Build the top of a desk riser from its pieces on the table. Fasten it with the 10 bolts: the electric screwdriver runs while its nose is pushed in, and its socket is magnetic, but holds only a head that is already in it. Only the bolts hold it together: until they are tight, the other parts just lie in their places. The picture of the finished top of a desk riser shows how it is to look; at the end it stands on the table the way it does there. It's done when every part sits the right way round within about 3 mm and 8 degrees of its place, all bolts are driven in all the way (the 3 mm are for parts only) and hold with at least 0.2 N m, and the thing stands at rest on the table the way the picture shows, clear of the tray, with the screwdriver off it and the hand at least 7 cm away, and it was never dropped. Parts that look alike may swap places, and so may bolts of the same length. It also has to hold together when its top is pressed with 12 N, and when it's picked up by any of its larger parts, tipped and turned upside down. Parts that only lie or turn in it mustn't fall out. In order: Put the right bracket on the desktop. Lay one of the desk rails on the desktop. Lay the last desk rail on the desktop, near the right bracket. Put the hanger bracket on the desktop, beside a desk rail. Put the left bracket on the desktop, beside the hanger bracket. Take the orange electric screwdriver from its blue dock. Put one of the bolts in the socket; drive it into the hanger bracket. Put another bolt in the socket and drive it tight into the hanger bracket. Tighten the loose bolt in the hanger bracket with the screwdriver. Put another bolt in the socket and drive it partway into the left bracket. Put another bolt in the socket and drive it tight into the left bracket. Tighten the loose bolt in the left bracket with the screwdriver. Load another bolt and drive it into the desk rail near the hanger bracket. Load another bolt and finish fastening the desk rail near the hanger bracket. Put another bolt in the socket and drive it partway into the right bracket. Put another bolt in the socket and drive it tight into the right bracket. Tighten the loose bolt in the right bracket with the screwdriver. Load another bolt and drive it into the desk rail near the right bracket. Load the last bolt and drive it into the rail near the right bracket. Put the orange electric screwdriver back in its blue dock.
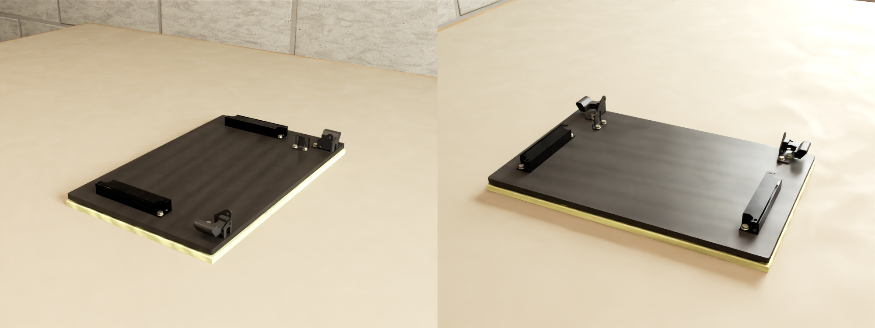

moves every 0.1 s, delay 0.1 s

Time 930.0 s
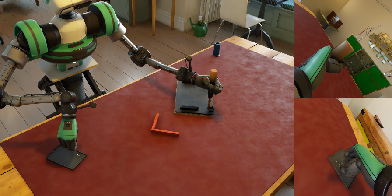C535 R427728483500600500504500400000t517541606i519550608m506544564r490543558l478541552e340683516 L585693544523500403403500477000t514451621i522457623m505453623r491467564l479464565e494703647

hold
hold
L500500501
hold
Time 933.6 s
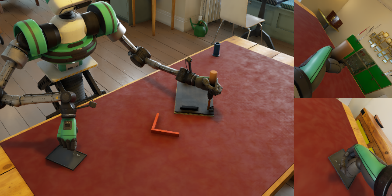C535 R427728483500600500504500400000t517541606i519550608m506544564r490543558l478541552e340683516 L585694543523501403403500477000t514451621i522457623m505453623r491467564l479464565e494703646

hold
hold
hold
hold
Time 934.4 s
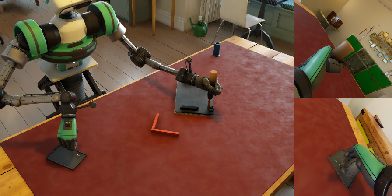C535 R427728483500600500504500400000t517541606i519550608m506544564r490543558l478541552e340683516 L585694543523501403403500477000t514451621i522457623m505453623r491467564l479464565e494704646

hold
hold
hold
hold
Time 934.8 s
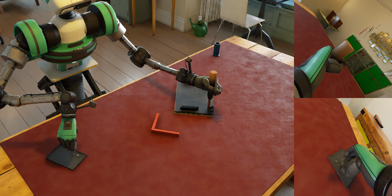C535 R427728483500600500504500400000t517541606i519550608m506544564r490543558l478541552e340683516 L585694544523501403403500477000t514451621i522457623m505453623r491467564l479464565e494704646

hold
hold
L501504500
hold
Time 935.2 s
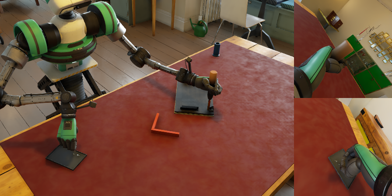C535 R427728483500600500504500400000t517541606i519550608m506544564r490543558l478541552e340683516 L585694544523501403403500477000t514451621i522457623m505453623r491466565l479464565e493704646

hold
hold
hold
hold
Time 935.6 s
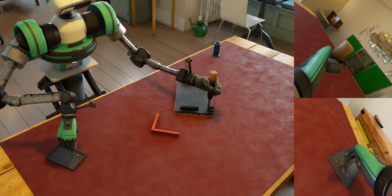C535 R427728483500600500504500400000t517541606i519550608m506544564r490543558l478541552e340683516 L585695544523501403403500477000t514451621i522457623m505453623r491467564l479464565e493704646

hold
hold
hold
L500504500
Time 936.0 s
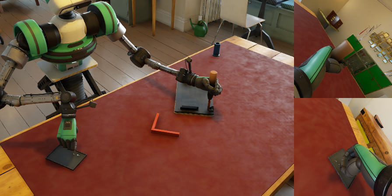C535 R427728483500600500504500400000t517541606i519550608m506544564r490543558l478541552e340683516 L585695543523501403403500477000t514451621i522457623m505453623r491467564l479464565e494704646

hold
hold
hold
hold
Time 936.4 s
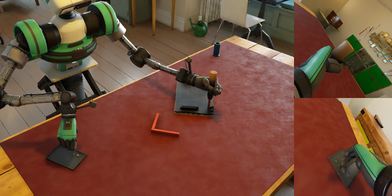C535 R427728483500600500504500400000t517541606i519550608m506544564r490543558l478541552e340683516 L585695543523501403403500477000t514451621i522457623m505453623r491467564l479464565e494704646

hold
hold
hold
hold
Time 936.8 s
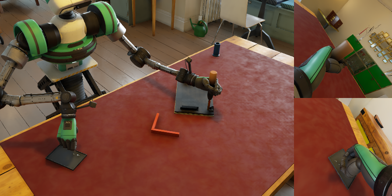C535 R427728483500600500504500400000t517541606i519550608m506544564r490543558l478541552e340683516 L585695543523501403403501477000t514451621i522457623m505453623r491467564l479464565e494704646

hold
hold
hold
L500501500
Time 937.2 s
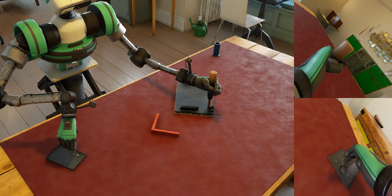C535 R427728483500600500504500400000t517541606i519550608m506544564r490543558l478541552e340683516 L585695543523501403403501478000t514451621i522457623m505453623r491467564l479464565e494704646

L500498500499500500500
L498499498501500499500
L495500495503500497500e500500499
L492502491507500494500
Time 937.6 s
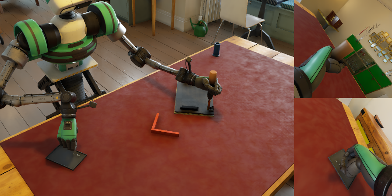C535 R427728483500600500504500400000t517541606i519550608m506544564r490543558l478541552e340683516 L584694543523503403403502478000t514451621i522457623m505453623r491467564l479464565e494704646

L490503488510500492500
L488504486511500492500
L488505486512500491500
L488507485512500491500
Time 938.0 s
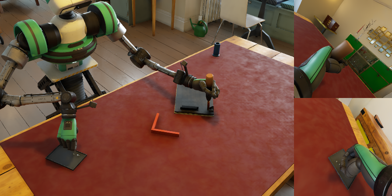C535 R427728483500600500504500400000t517541606i519550608m506544564r490543558l478541552e340683516 L580697538523513404403515479000t514451621i522457623m505453623r491467564l479464565e493704645

L488508486512500491500
L490507488511500492500e500499495
L493505491508500494500i496509495
L496499495505500497500
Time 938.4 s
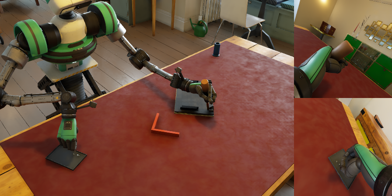C535 R427728483500600500504500400000t517541606i519550608m506544564r490543558l478541552e340683516 L576701532526525407406530482000t514451621i522457623m505453623r491467564l479464565e492704642

L498493499i496508496
L499483500i497504498e511491506
L499477501
L499476500t493485492
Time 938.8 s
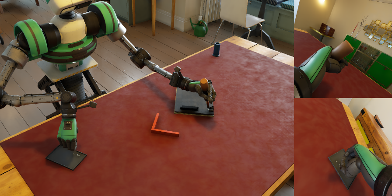C535 R427728483500600500504500400000t517541606i519550608m506544564r490543558l478541552e340683516 L576697531526527407407532483000t514451621i524457623m505453623r491467564l479464565e494703642

L499483501i496509496
L499490500i496510495e507494503
hold
Li496511494
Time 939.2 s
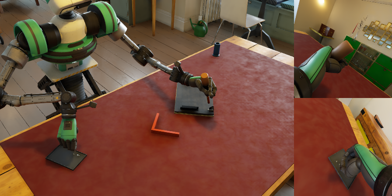C535 R427728483500600500504500400000t517541606i519550608m506544564r490543558l478541552e340683516 L575691531526527407407532483000t514451621i522456623m505453623r491467564l479464565e497700644

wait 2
Li496510495
hold
Li496509495
Li496508496
Li496507497
Li497505498
Li496510495
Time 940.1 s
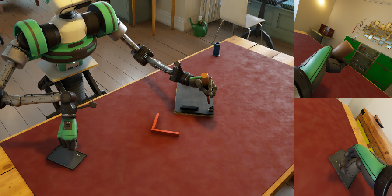C535 R427728483500600500504500400000t517541606i519550608m506544564r490543558l478541552e340683516 L575691531526527407407532483000t514451621i522455624m505453623r491467564l479464565e498700644

Li495516492
Li496512494
Li496512494
Li496510495
hold
hold
Li496509495
hold
hold
Li496508496
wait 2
Li496506497
hold
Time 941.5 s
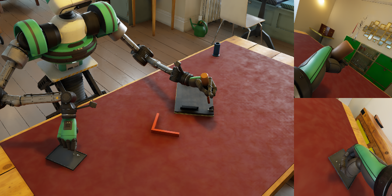C535 R427728483500600500504500400000t517541606i519550608m506544564r490543558l478541552e340683516 L575691531526527407407532483000t514451621i524457623m505453623r491467564l479464565e498700644

Li496507496
Li496511495
Li496512494
Li496513493
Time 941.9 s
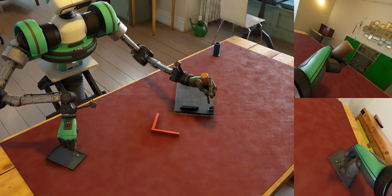C535 R427728483500600500504500400000t517541606i519550608m506544564r490543558l478541552e340683516 L575691531526527407407532483000t514451621i522456624m505453623r491467564l479464565e498700644

hold
Li496512494
Li496511494
hold
Li496511494
Li496509495
hold
hold
Li497506497
hold
Li497505498
hold
hold
Lt493486492i495509496
hold
hold
Li496507497
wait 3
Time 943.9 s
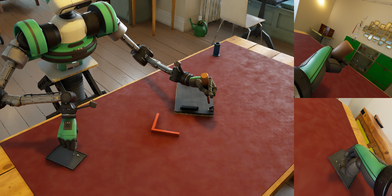C535 R427728483500600500504500400000t517541606i519550608m506544564r490543558l478541552e340683516 L575691531526527407407532483000t514451621i524456624m505453623r491467564l479464565e498700644

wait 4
Li495508496
hold
L501498502500500501500t494486492i495509495
L505497506496500503500i495513493
L510495510492500506500i495512494
L513495514489500509500i496508496
L514494516487500510500i496508496
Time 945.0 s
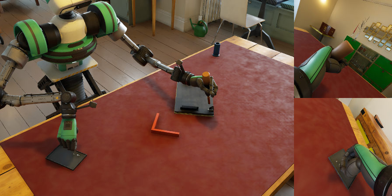C535 R427728483500600500504500400000t517541606i519550608m506544564r490543558l478541552e340683516 L577690533525522406405527481000t514451621i523457623m505453623r491467564l479464565e497700644

L515495517487500511500i495511494e501500506
L514496515487500510500i495513493
L513499514489500509500i496510495
L509504510492500507500i496508496
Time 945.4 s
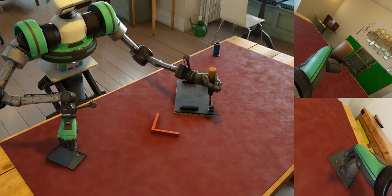C535 R427728483500600500504500400000t517541606i519550608m506544564r490543558l478541552e340683516 L584688540522505403403506478000t514451621i523457623m505453623r491467564l479464565e496701646

L505507506i496510495
L500508502499500501500i495512494
L499505501i495510495
Li495511494
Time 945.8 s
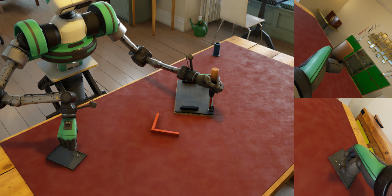C535 R427728483500600500504500400000t517541606i519550608m506544564r490543558l478541552e340683516 L586690543522500402402500478000t514451621i523456623m505453623r491467564l479464565e495702645

Li496508496
Li496506497
Li496510495
Li495516492
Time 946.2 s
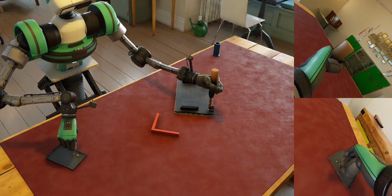C535 R427728483500600500504500400000t517541606i519550608m506544564r490543558l478541552e340683516 L586691543522500402402500478000t514451621i522456624m505453623r491467564l479464565e495703645

Li495514493
Li495512494
Li496509495
Li496508496
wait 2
Li496507496
L500499500
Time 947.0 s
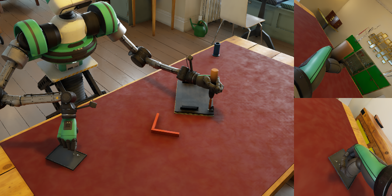C535 R427728483500600500504500400000t517541606i519550608m506544564r490543558l478541552e340683516 L586691543522500402402500478000t514451621i524457623m505454623r491467564l479464565e495703645

Li495510495
Li495516491
Li495514492m500512493
L500500500i496508496
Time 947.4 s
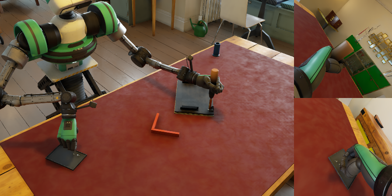C535 R427728483500600500504500400000t517541606i519550608m506544564r490543558l478541552e340683516 L586691543522500402402500478000t514451621i523458623m505454623r491467564l479464565e495703645

L501503500
L502503500i496507496
L502502500i496507496
L501500499
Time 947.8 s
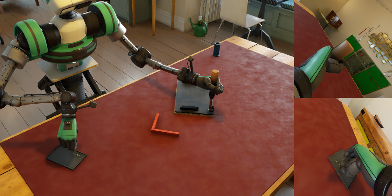C535 R427728483500600500504500400000t517541606i519550608m506544564r490543558l478541552e340683516 L587692542522500402402500478000t515451621i524457623m505454623r491467564l479464565e494703644

L501500499
L500499500
hold
hold
hold
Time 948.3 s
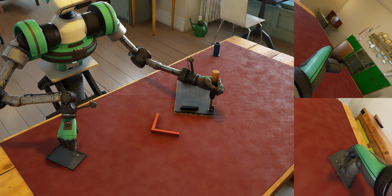C535 R427728483500600500504500400000t517541606i519550608m506544564r490543558l478541552e340683516 L587693542522500402402500478000t515450620i524457623m505454623r491467564l479464565e494703644

hold
L499499500
hold
L499499500
hold
L500499499
hold
L500499500
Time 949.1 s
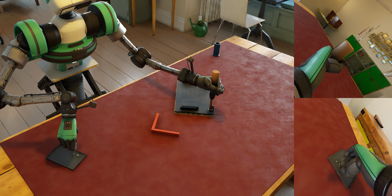C535 R427728483500600500504500400000t517541606i519550608m506544564r490543558l478541552e340683516 L587693542522500402402500478000t515450620i524457623m505454623r491467564l479464565e494703643

hold
L499499501
hold
hold
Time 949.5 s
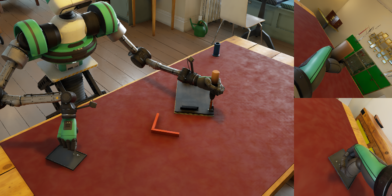C535 R427728483500600500504500400000t517541606i519550608m506544564r490543558l478541552e340683516 L587693542522500402402500478000t515450620i524457623m505454623r491467564l479464565e494703643

L500500500
hold
hold
hold
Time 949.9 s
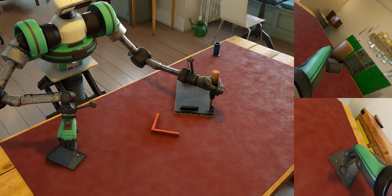C535 R427728483500600500504500400000t517541606i519550608m506544564r490543558l478541552e340683516 L587693542522500402402500478000t515450620i524457623m505454623r491467564l479464565e494703643

hold
hold
L499499500
L499501500
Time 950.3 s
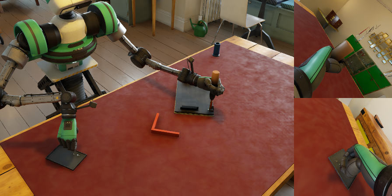C535 R427728483500600500504500400000t517541606i519550608m506544564r490543558l478541552e340683516 L587693542522500402402500478000t515450620i524457623m505454623r491467564l479464565e494703643

L499502500
L500503500
L500505500
L500505500
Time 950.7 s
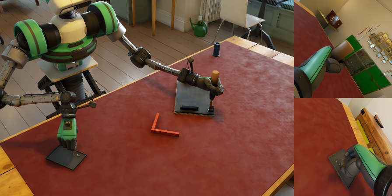C535 R427728483500600500504500400000t517541606i519550608m506544564r490543558l478541552e340683516 L587694542522500402402501478000t515450620i524457623m505454623r491467564l479464565e494703643

L501505500
hold
hold
hold
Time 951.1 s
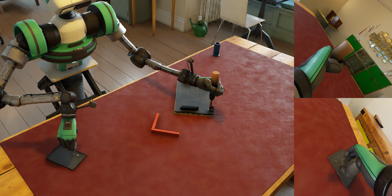C535 R427728483500600500504500400000t517541606i519550608m506544564r490543558l478541552e340683516 L587694542522501402402501478000t515450620i524457623m505454623r491467564l479464565e494703643

hold
hold
hold
L500504500
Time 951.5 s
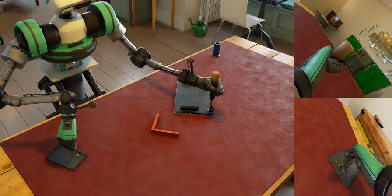C535 R427728483500600500504500400000t517541606i519550608m506544564r490543558l478541552e340683516 L587694542522501402402500478000t515450620i524457623m505454623r491467564l479464565e494703643

hold
hold
hold
Li496507497
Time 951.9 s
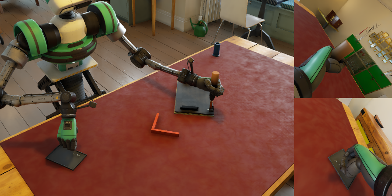C535 R427728483500600500504500400000t517541606i519550608m506544564r490543558l478541552e340683516 L587694542522501402402501478000t515450620i524457623m505454623r491467564l479464565e494703643

hold
L500504501
Lt493487493
hold
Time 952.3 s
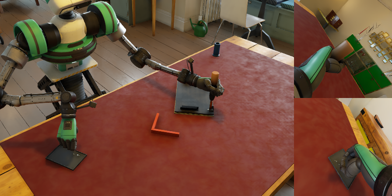C535 R427728483500600500504500400000t517541606i519550608m506544564r490543558l478541552e340683516 L587695542522501402402501478000t515450620i524456624m505454623r491467564l479464565e494703643

Li495509496
hold
Li495511494
Li495516491
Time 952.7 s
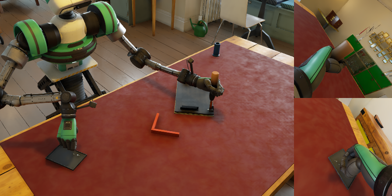C535 R427728483500600500504500400000t517541606i519550608m506544564r490543558l478541552e340683516 L587695542522501403403501478000t514451621i522455624m505454623r491467564l479464565e494703643

hold
Li495513493
Lt494486492i495511494
Li496511494
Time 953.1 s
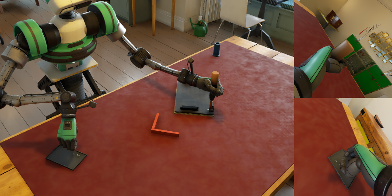C535 R427728483500600500504500400000t517541606i519550608m506544564r490543558l478541552e340683516 L587695542522501402402501478000t514451621i523457623m505454623r491467564l479464565e494703643

Li496509495
hold
Li495513493
hold
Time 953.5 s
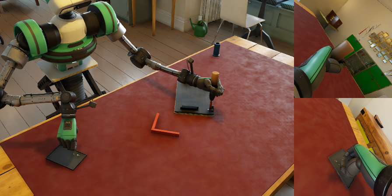C535 R427728483500600500504500400000t517541606i519550608m506544564r490543558l478541552e340683516 L587695542522501402402501478000t514451621i522456623m505454623r491467565l479464565e494703643

L500504500
Li495511494
Li495510495
hold
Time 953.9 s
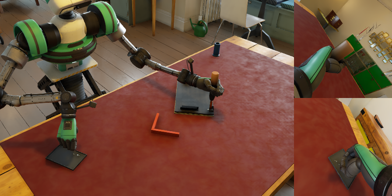C535 R427728483500600500504500400000t517541606i519550608m506544564r490543558l478541552e340683516 L587695542522501403403501478000t515451621i523457623m505454623r491467565l479464565e494703643

Li495509495
Li495508496
L501502500
L500499500
